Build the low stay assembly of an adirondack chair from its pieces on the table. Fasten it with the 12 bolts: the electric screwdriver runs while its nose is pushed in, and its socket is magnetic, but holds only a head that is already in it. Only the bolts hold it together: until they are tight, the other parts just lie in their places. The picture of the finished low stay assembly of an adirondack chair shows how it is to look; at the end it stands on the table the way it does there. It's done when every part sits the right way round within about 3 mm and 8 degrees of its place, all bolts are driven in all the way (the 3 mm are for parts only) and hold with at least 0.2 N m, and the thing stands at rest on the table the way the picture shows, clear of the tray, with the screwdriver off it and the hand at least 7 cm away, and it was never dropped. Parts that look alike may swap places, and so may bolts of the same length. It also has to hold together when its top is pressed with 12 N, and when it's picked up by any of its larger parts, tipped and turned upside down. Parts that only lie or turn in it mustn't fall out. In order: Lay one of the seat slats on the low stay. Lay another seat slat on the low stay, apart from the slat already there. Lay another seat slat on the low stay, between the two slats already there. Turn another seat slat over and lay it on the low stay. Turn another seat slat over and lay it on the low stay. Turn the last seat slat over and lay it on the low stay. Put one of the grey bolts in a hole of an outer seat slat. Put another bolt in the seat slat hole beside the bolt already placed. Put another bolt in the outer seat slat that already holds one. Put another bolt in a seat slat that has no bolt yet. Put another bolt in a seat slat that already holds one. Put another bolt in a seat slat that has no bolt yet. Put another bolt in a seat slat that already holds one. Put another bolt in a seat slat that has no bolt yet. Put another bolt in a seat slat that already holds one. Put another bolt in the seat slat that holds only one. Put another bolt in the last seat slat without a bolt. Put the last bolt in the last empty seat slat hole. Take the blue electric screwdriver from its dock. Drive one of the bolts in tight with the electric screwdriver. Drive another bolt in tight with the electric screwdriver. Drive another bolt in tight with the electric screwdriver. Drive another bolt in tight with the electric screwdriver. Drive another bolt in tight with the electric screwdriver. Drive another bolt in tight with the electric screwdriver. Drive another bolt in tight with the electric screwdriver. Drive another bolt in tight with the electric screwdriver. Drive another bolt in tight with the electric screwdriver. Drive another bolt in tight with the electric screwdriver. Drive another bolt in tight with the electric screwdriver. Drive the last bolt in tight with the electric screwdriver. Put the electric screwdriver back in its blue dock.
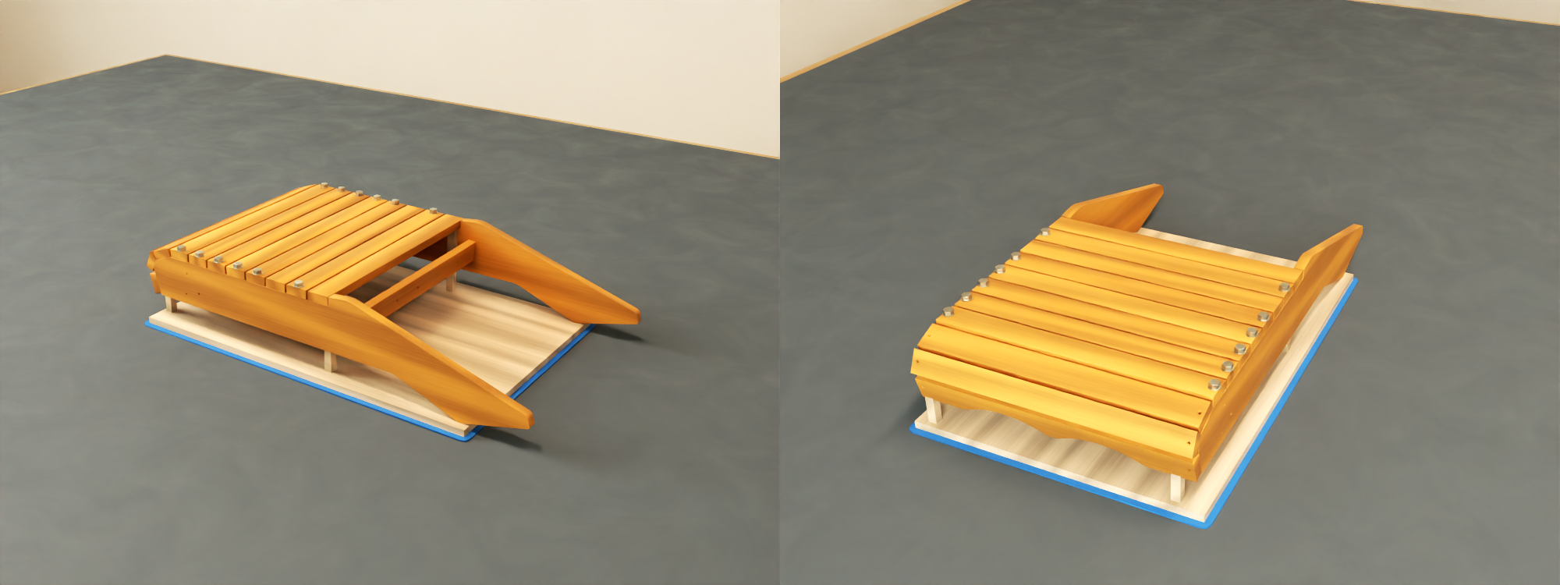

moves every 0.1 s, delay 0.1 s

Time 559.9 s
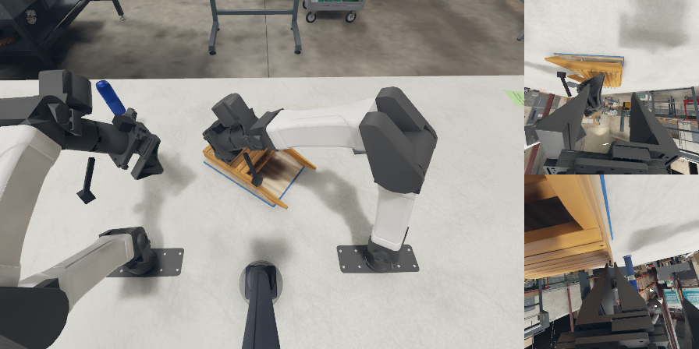C557 R467639356436567538448497415010 L435615331546577544430502571070

hold
hold
hold
hold
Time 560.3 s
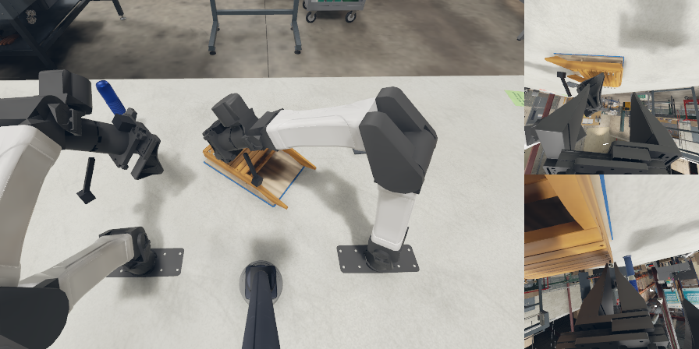C557 R467639356436567538448497415010 L435615331546577544430502571070

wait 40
R499497501
R501483503
R503461506501502501504
R511453514499503500500
R520453523496504499500
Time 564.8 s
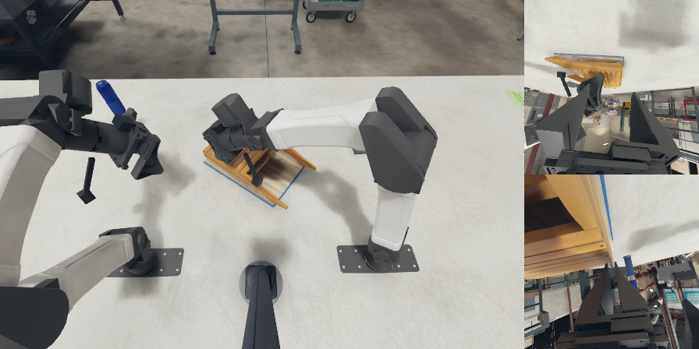C557 R468638356437568537447497415014 L435615331546577544430502571070

R533467536493506497500
R548491545489509495500
R560510547487510492500
R565518544486510491500
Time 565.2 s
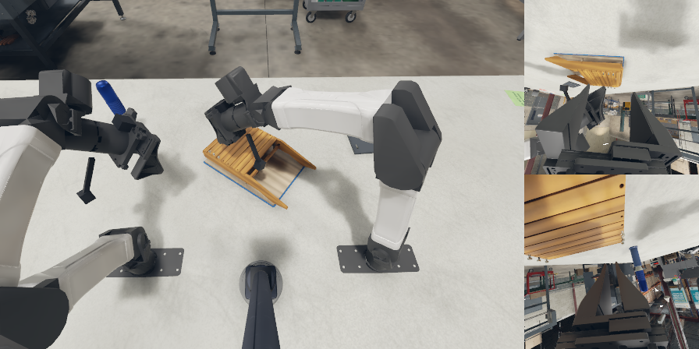C557 R475628368439569540441495419014 L435615331546577544430502571070

R566523539486509490500
R565525536486508489500
R566523532486508489500
R569521529487508490500
